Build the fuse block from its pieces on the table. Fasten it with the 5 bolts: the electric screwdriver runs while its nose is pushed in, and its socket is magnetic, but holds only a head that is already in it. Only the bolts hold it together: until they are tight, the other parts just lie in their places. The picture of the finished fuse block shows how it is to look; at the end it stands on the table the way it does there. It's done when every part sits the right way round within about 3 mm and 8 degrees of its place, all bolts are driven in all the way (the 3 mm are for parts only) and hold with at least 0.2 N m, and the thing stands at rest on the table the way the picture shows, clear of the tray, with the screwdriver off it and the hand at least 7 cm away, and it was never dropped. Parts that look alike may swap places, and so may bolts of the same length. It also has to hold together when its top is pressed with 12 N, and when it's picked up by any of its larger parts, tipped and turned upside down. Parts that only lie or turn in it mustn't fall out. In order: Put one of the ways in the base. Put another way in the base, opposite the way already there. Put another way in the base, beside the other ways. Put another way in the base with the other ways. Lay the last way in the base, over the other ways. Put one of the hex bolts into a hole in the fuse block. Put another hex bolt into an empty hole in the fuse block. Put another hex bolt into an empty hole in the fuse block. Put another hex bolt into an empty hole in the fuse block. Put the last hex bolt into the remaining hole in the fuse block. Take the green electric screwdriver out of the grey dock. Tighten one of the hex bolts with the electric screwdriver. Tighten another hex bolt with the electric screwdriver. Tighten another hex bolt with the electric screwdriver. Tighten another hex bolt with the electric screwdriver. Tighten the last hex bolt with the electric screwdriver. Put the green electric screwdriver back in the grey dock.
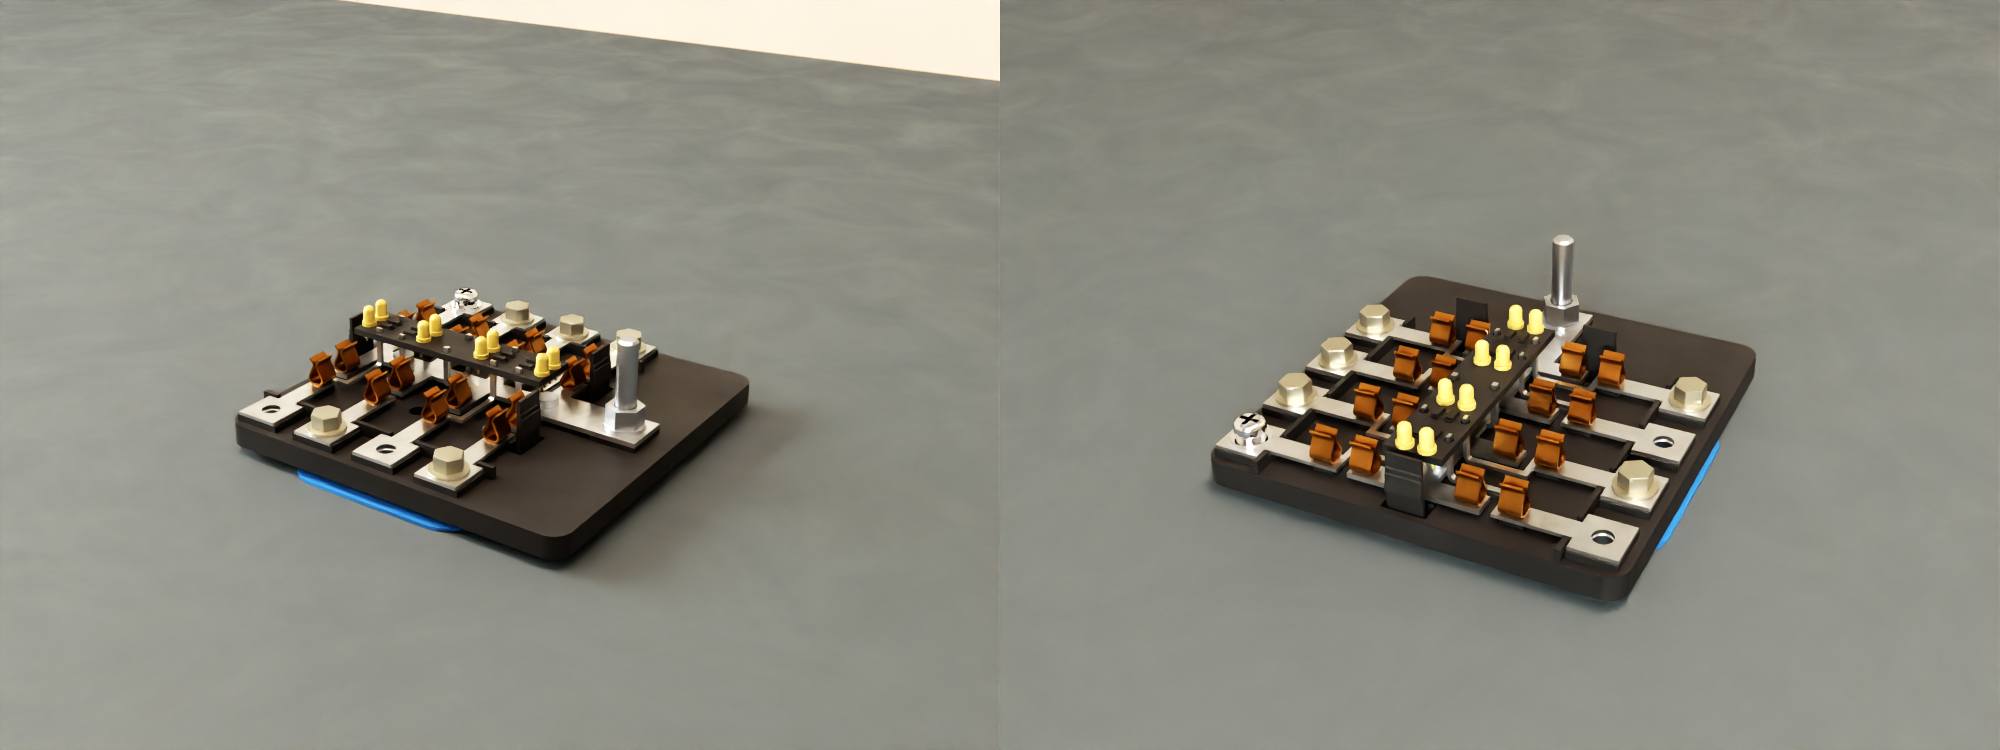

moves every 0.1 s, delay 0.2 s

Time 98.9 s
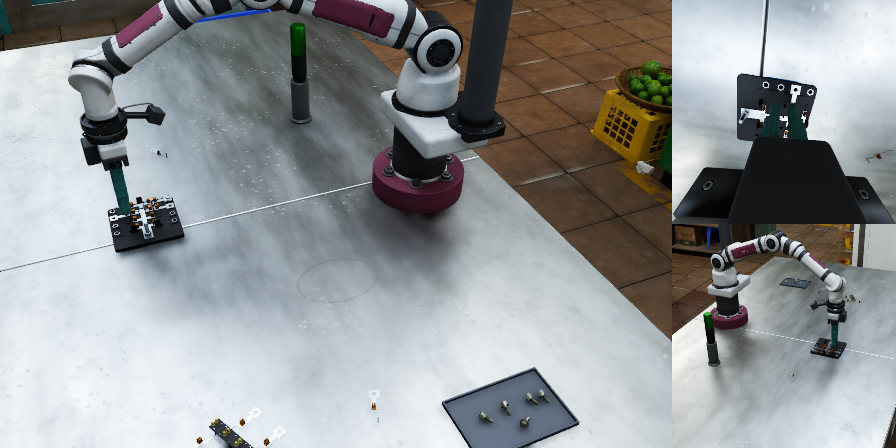C539 R411673472498600500455499589016

R536489469500474499500
R538490466500473499500
R538492465500474499500
R537494466500474499500
R537495466500473499500
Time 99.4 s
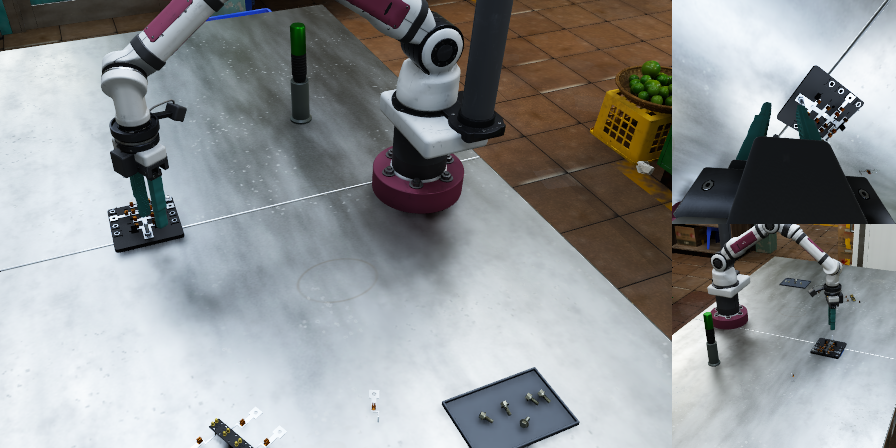C539 R428667455498600500420498561033

R538496465500473499500
R539498465500473498500
R539499466499473498500
R538500467499473499500
R538500466500473499500
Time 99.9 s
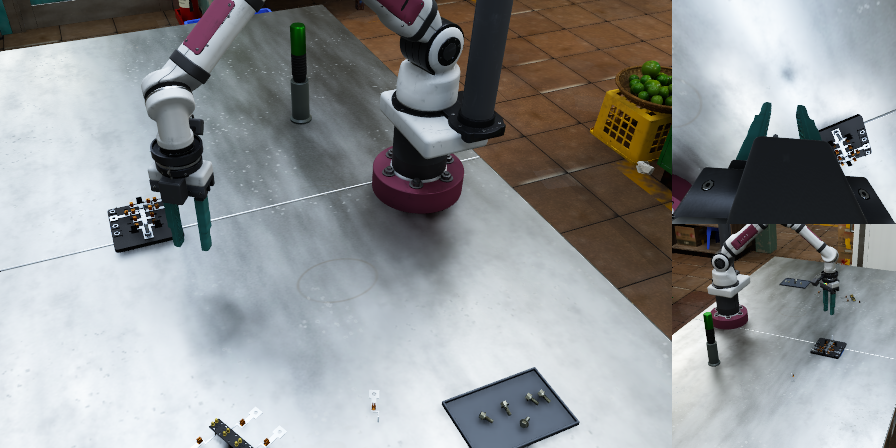C539 R448665436499600500401499516033

R537501466500474499500
R536502466499473499500
R536502466499473499500
R537503466499473499500
R537505466499473499500
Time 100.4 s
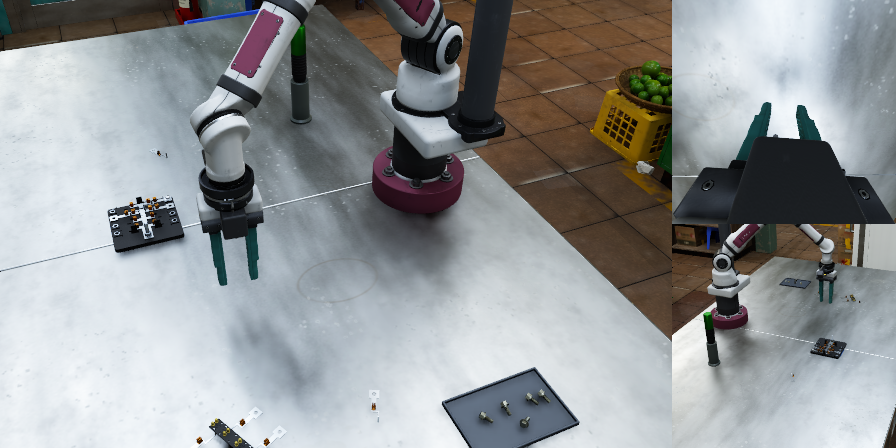C539 R467665418499600500406499467033

R535507466499474499500
R535508466499474499500
R537508468500473499500
R538507468500473500500
R537507467499474500500
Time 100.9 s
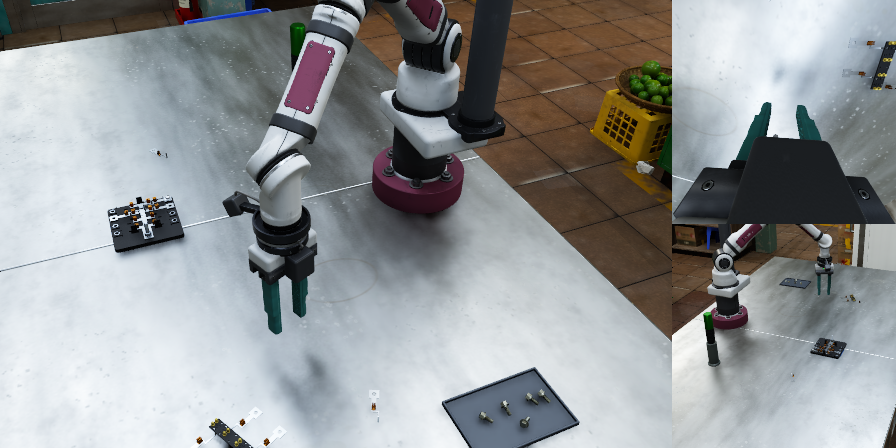C539 R486669400499600500432500427033

R537509466499474499500
R537510465499474499500
R534511468499476499500
R527512474499481499500
R520512481499486499500
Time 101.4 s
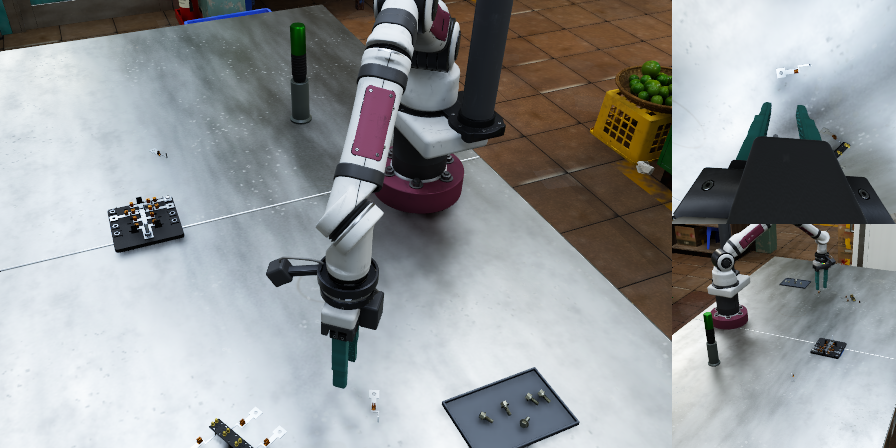C539 R505673382499600501474501404033

R513511489499492499500
R507508494498496500500
hold
hold
hold
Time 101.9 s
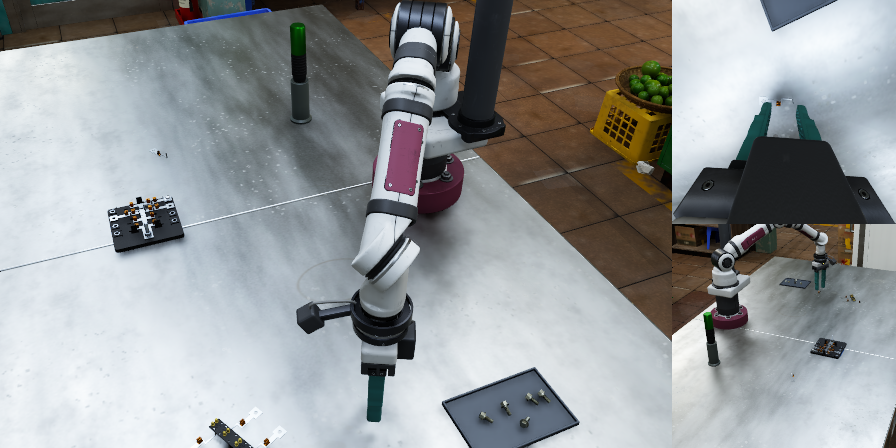C539 R512678375499600500492500400033

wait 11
R500501500
R500504501
R500506501500500499500
R500508500
R500509500
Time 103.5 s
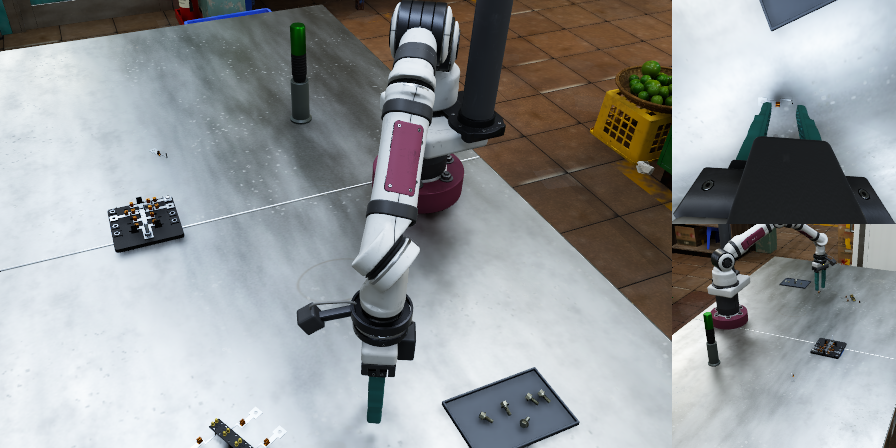C539 R512679375499600499492499400033

R500508500
R500505500
hold
hold
R500500500500500500494
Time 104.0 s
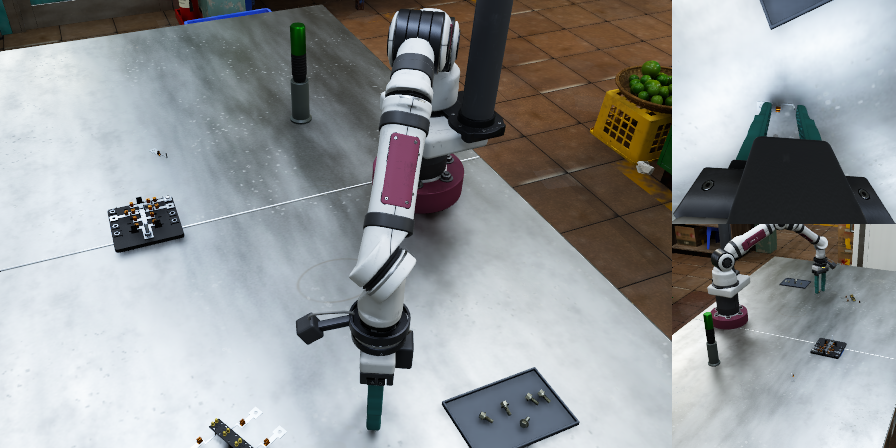C539 R512683375500600499492499400033

hold
hold
hold
R500500500500500500494
hold
R500500500500500500494
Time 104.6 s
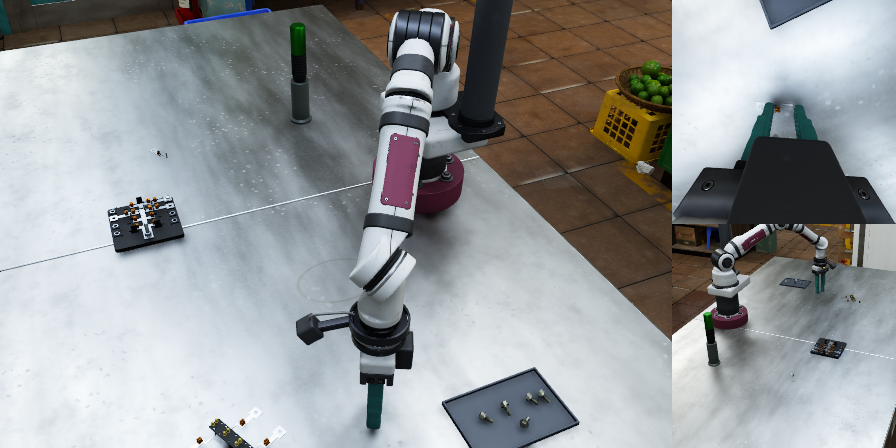C539 R512683375500600499492499400027

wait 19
R500499500
R499497501
R497494504500501500500
R492490510501504500500
R485488516501506501500
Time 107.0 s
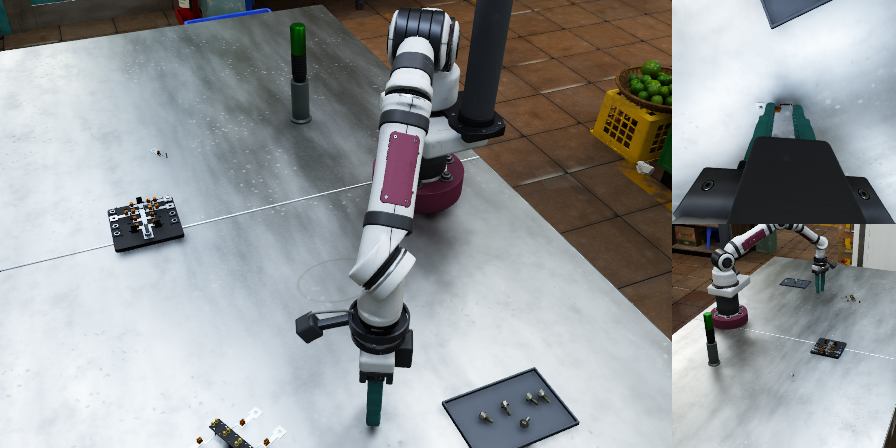C539 R512682375500600499492499400023

R477489523500508501500
R470490530501510500500
R467491534501512500500
R466492536501512500500
R465493537501512500500
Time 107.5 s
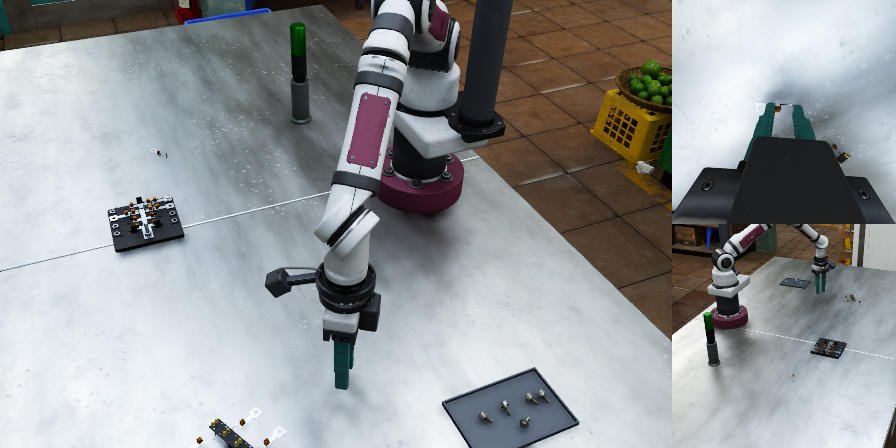C539 R501676387500600499478499403023

R465494537501513500500
R465495537502513501500
R465496537502512501500
R464496537501512500500
R464496537501512500500
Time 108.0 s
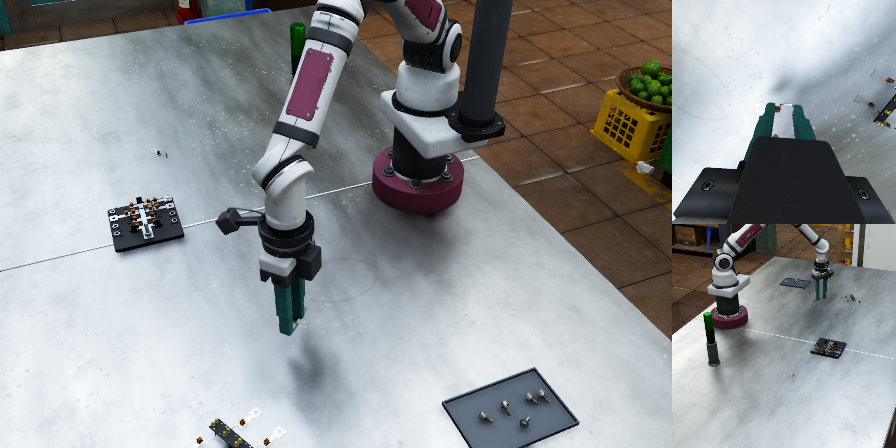C539 R483673407500600499456499410023

R465496537501512501500
R465497537501512501500
R464497536501513501500
R464498536501513500500
R464499535501512501500
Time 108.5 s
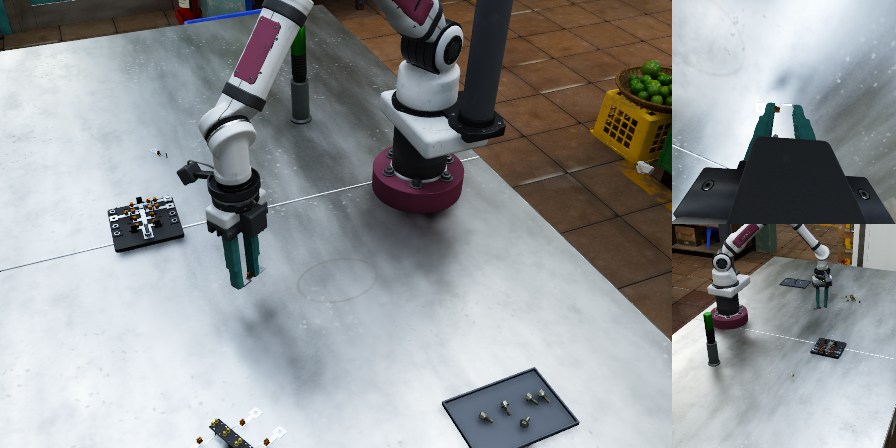C539 R465671427500600499437499422023

R464500536501512501500
R464500536501513501500
R464501537501513500500
R465502537501512501500
R465502538501512501500
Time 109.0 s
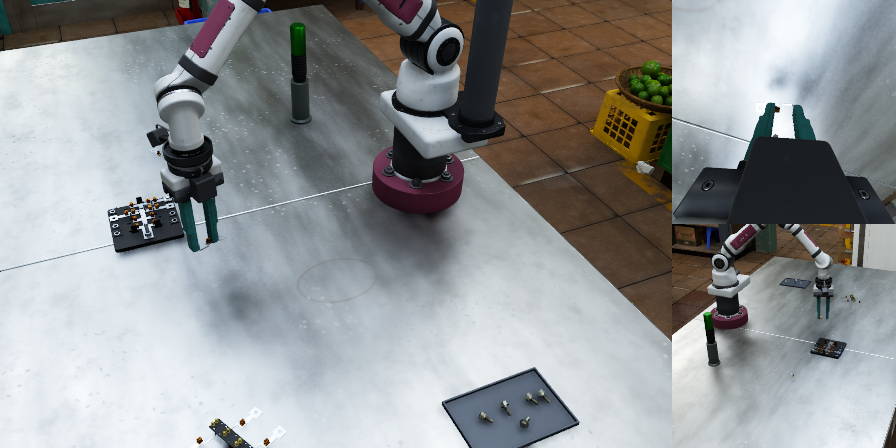C539 R447670447500600499421499439023

R464502537501513501500
R464502536501513501500
R467504532501511501500
R470507528501510501500
R478510522500508501500
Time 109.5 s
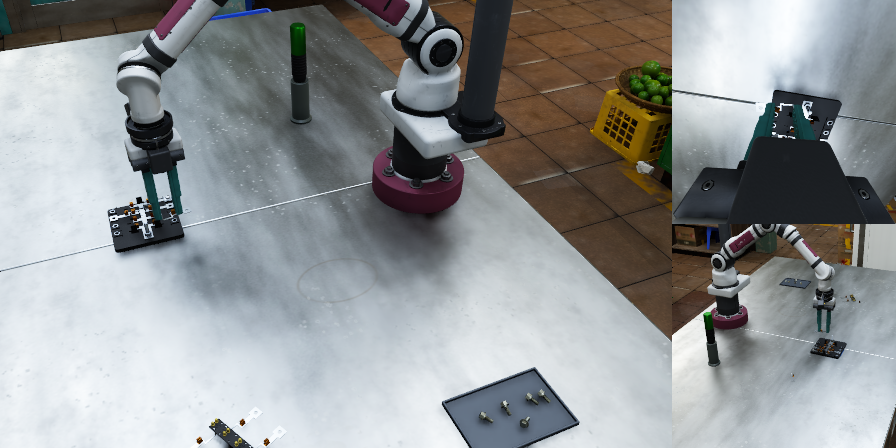C539 R429671467500600499409500458023

R486511515500505501500
R492510507
R497507502
R500504500500501500500
hold
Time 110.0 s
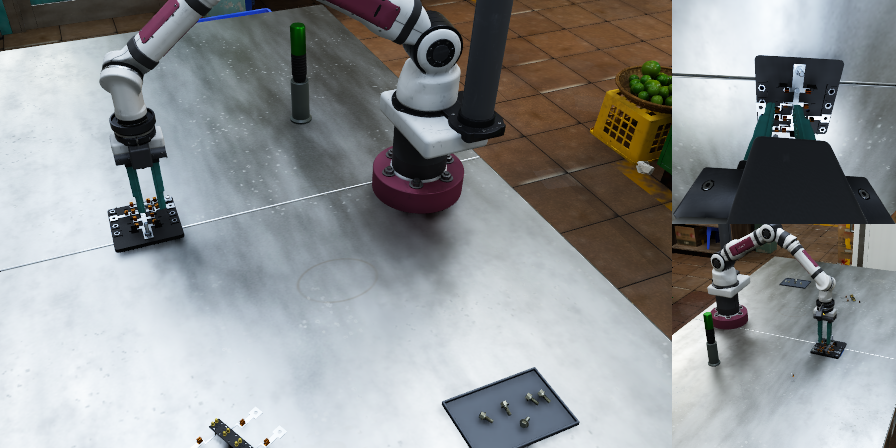C539 R420676475499600500405499468023

hold
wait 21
R500502500
R500503500
R500504500
R501505500
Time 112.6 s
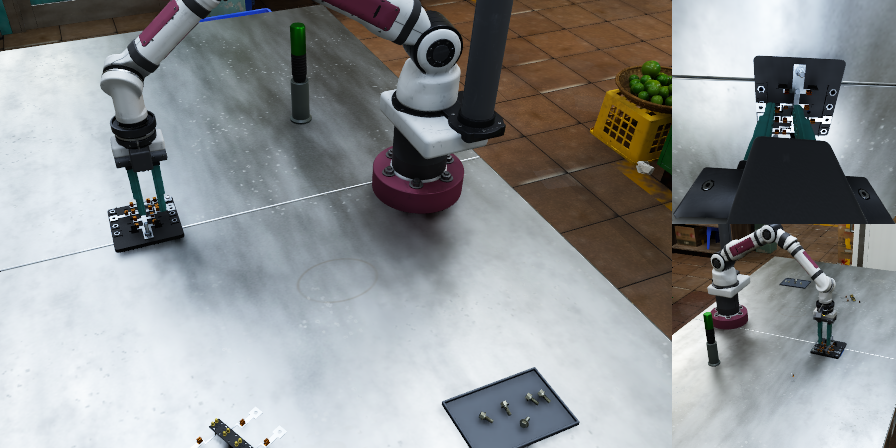C539 R421677475500600500405499468023

hold
R500502500
hold
hold
hold
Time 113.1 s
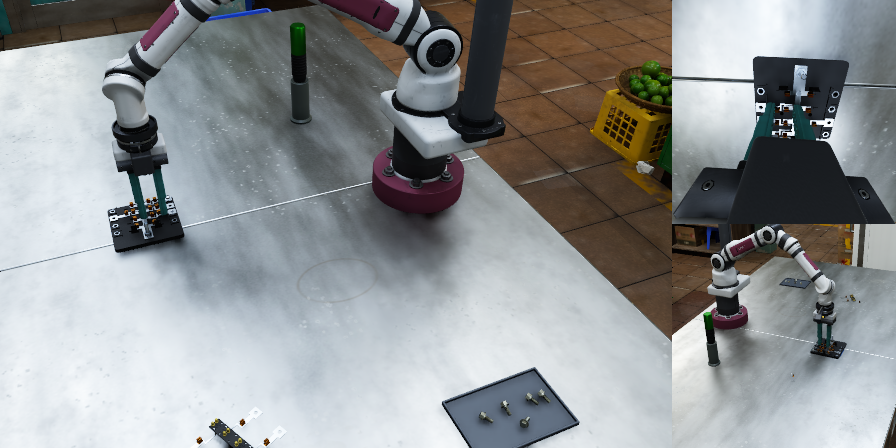C539 R421679475500600500405499468023

hold
hold
hold
hold
hold
hold
hold
hold
hold
hold
hold
hold
hold
hold
hold
hold
hold
hold
R500501500
hold
R500501500
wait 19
R500500500500500500514
R500500500500500500507
hold
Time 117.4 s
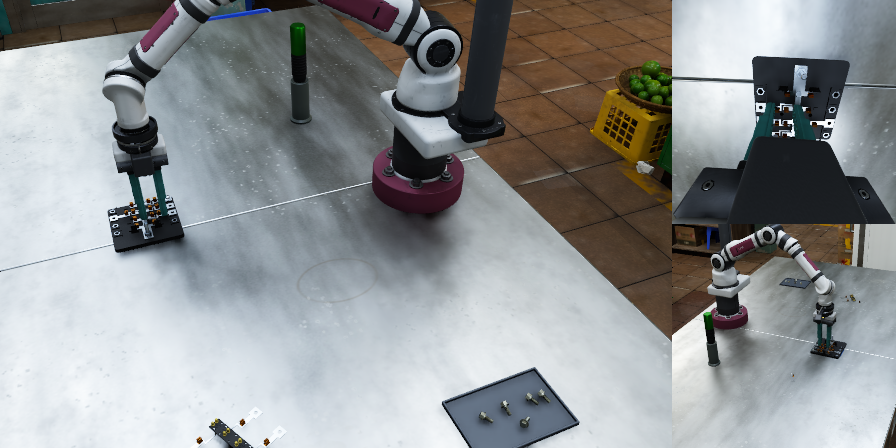C539 R421680475499600500405499468023

hold
hold
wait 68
R500498500
R500495500
R500491501
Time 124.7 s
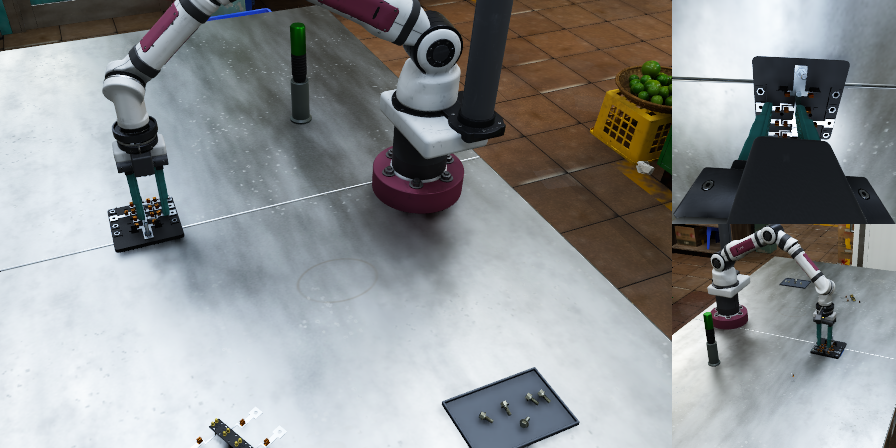C539 R421680475499600500405499468030

R499486503500502500500
R498483508500505500503
R498482517500511500500
R497484527500517500500
R495489537500523499500
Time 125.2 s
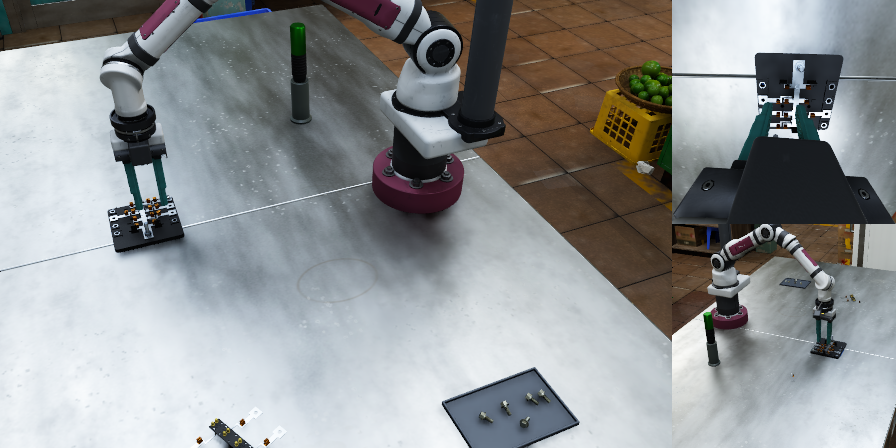C539 R420674477499600500404499472030

R494494544501528499500
R493498548501530500500
R493502548501530500500
R494506547501531499500
R494509546501530499500
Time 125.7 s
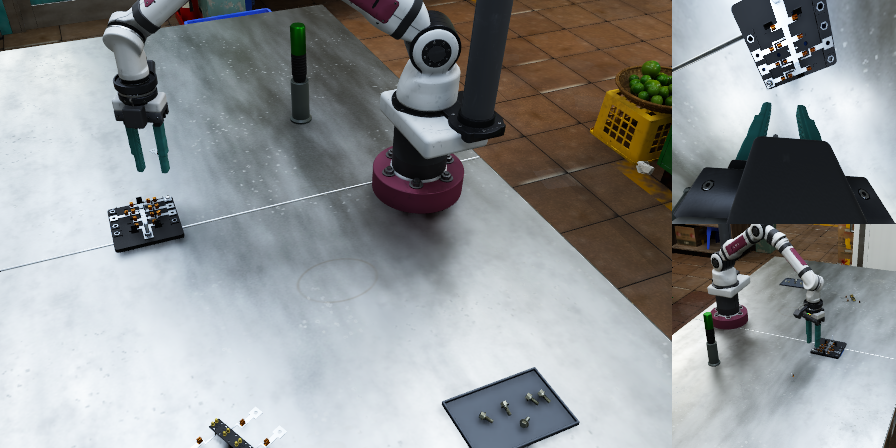C539 R418669497499600499401499515033

R492511545501529500500
R492514541501526500500
R494515533501522500500
R496513524501516501500
R497510514501509501500
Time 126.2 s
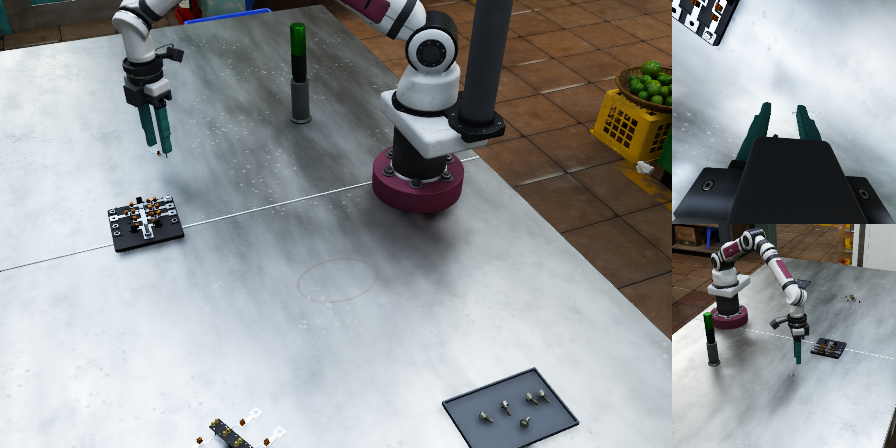C539 R415673521500600499423501564033

R498506507501504500500
hold
R499501501
hold
hold
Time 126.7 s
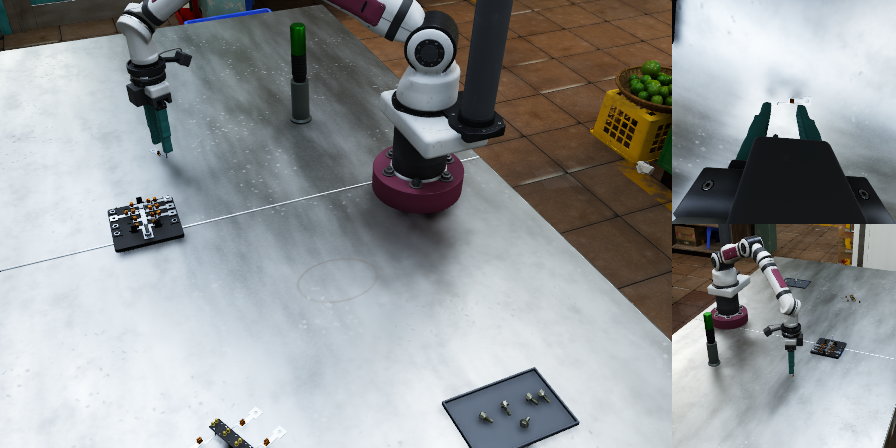C539 R414678528500600500434500576033

hold
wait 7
R500502500
R499504501
R498507501
R499509501
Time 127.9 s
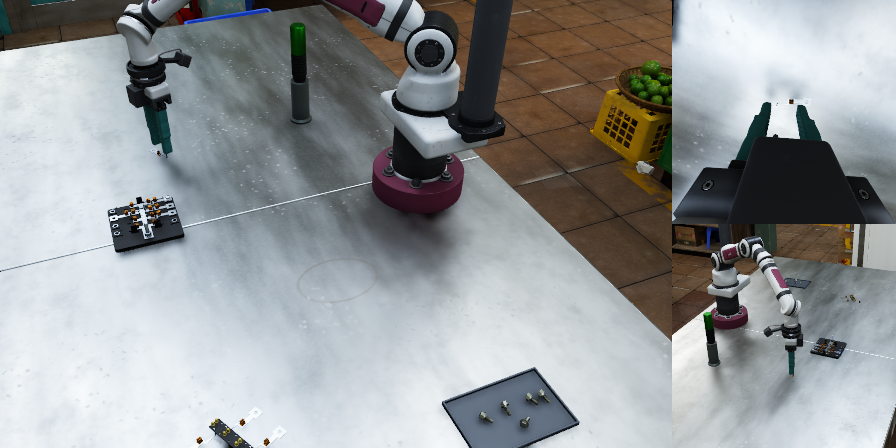C539 R414679528500600500434500575033

R500508500
R500505500
R499503500
hold
hold
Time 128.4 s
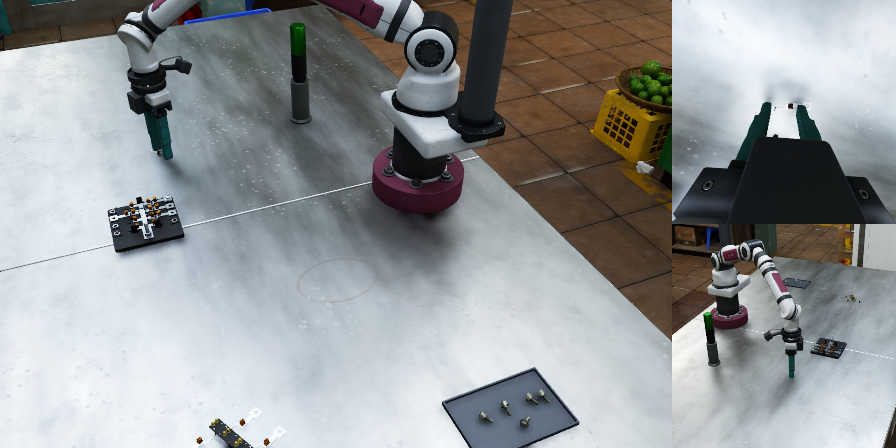C539 R414682528500600500434500575033

R500500500500500500494
hold
R500500500500500500494
R500500500500500500494
R500500500500500500494
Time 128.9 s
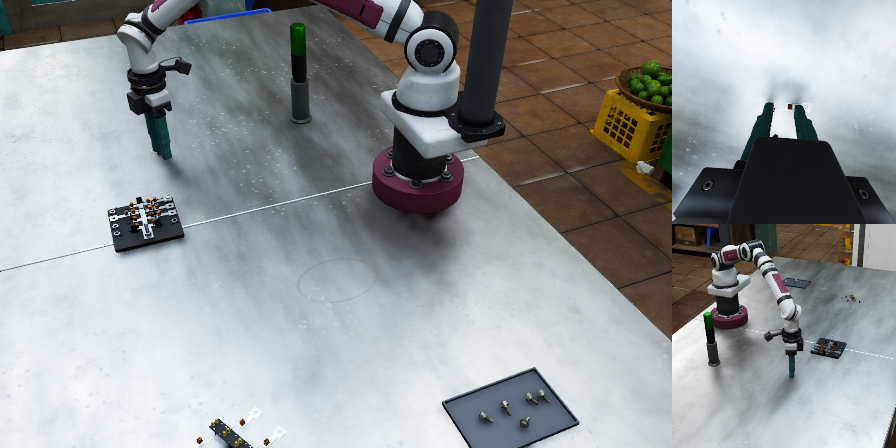C539 R413682528500600500434500575024

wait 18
R500499500
R501496498500499500500
R501493494500496500500
R500489486500492500500
R501488476500487500500
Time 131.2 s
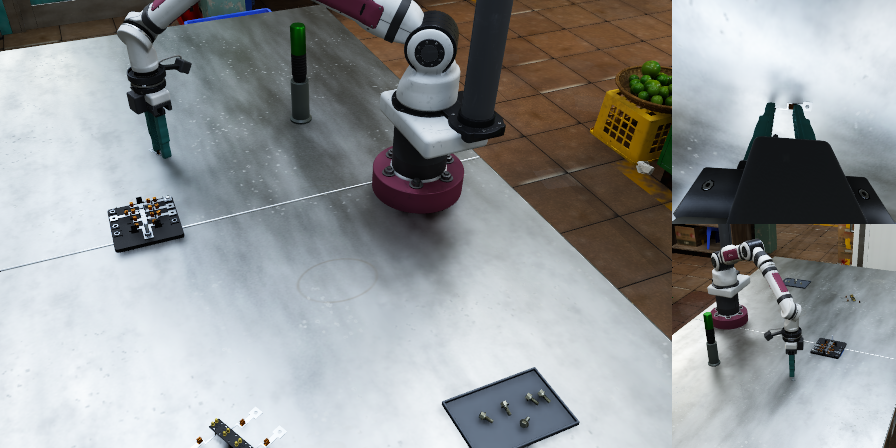C539 R414681528500600501433500574023

R502488465500480500500
R503489457500475500500
R503490453499473500500
R502492451499472499500
R501493451499472499500
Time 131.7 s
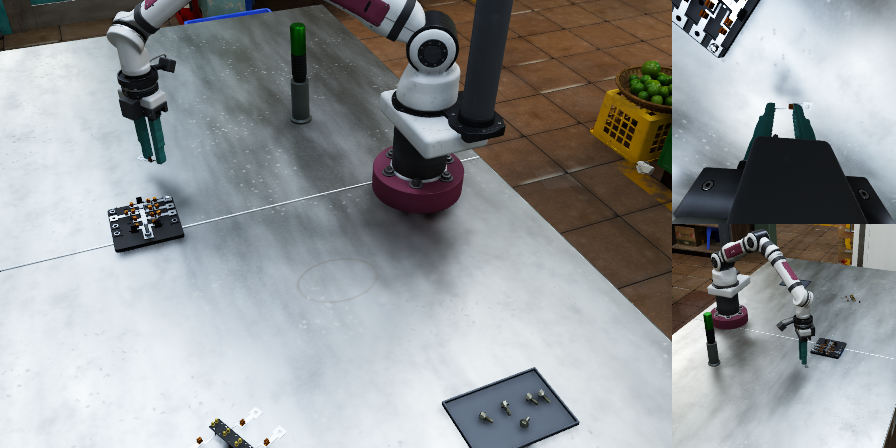C539 R414675511499600501412498548023

R501494452499472500500
R501496452499472500500
R502498452499472500500
R502501454499474500500
R502505459499477501500
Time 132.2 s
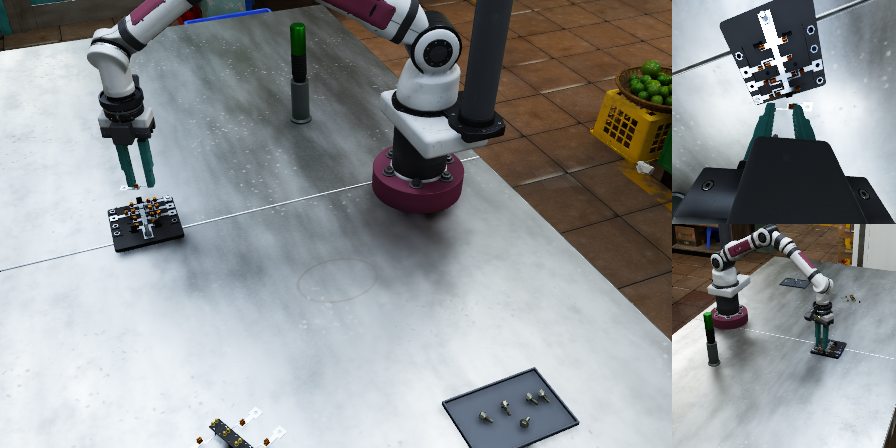C539 R414672485500600501400500498023

R501508469499483501500
R501509480499489500500
R500508490
R499506497500498500500
hold
